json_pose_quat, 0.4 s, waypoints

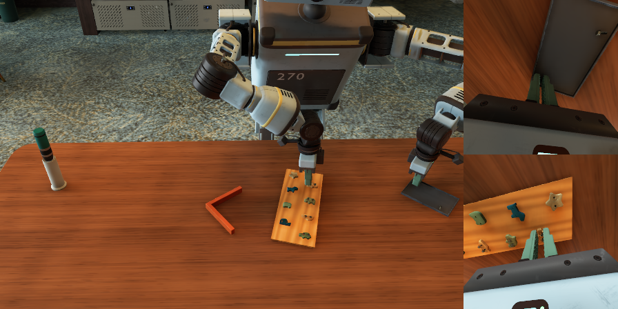R 417 -17 34, 3 10 -99, -97 26 0, 12. L 412 340 17, -12 10 -99, 75 -65 -16, 6. Base. Camera 1353 -278 893, -78 1 -63, 2 100 0
{"right": {"position": [0.417, -0.017, 0.034], "rotation": [0.041, -0.609, 0.792, 0.033], "gripper": 0.012}, "left": {"position": [0.412, 0.340, 0.017], "rotation": [0.072, -0.907, -0.414, 0.031], "gripper": 0.006}, "base": [0.000, 0.000, 0.000]}

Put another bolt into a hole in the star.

{"right": {"position": [0.416, -0.017, 0.060]}, "left": {"position": [0.414, 0.342, 0.019], "rotation": [0.060, -0.908, -0.414, 0.028], "gripper": 0.004}}
